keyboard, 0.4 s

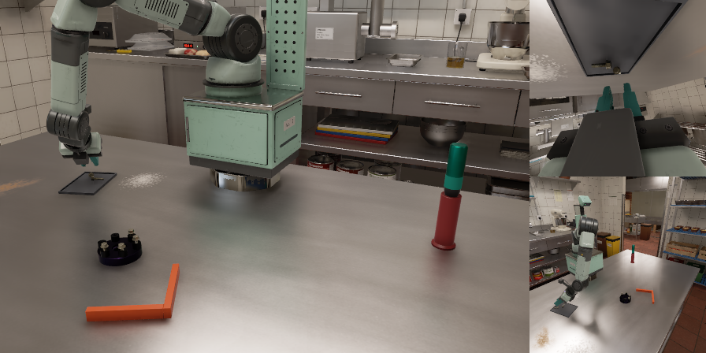R -480 422 1210, -13 66 74, -98 1 -18, 22. Camera 480, 0 36 93, 100 0 0

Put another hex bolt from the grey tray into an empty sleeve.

> a4 f14 w7 i5 q12 j2
